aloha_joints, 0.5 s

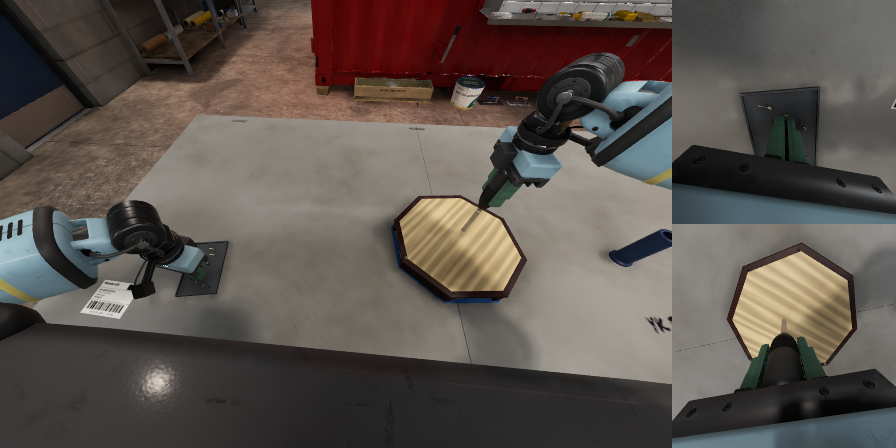R joints 117 49 -85 93 -90 94 -47, 548 -299 190, 0 -1 -100, -100 -1 0, 36. L joints 72 74 -68 121 -111 78 -142, 380 365 15, 0 0 -100, 15 99 0, 2. Torso joints 403. Base. Head 5 54. Camera 188 6 538, 58 5 -81, 9 -100 0
[1.260, 1.295, -1.191, 2.115, -1.946, 1.357, -2.474, 0.02, 2.035, 0.861, -1.490, 1.618, -1.579, 1.645, -0.824, 0.33, 0.403, 0.000, 0.000, 0.000, 0.086, 0.944]

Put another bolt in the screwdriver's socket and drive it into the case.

[1.259, 1.293, -1.192, 2.113, -1.946, 1.355, -2.475, 0.00, 2.018, 0.863, -1.495, 1.621, -1.591, 1.627, -0.824, 0.00, 0.403, 0.000, 0.000, 0.000, 0.086, 0.943]
